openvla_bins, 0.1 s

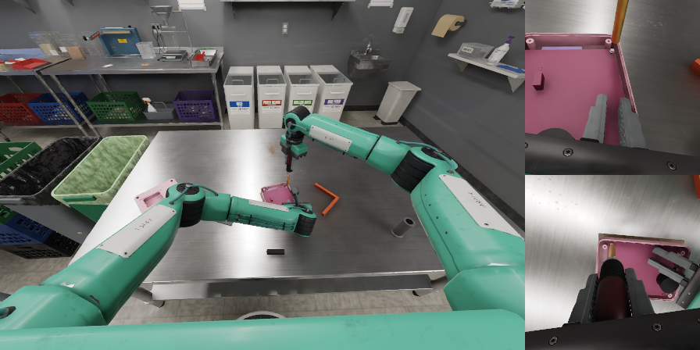R 119 -47 764, 0 70 71, 53 61 -59, 30. L 130 121 800, -3 -17 98, 100 -2 2, 14. Base. Camera 707, 0 -70 -72

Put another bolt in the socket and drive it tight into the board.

128 128 128 128 128 128 22 128 128 128 128 128 128 33 128 128 128
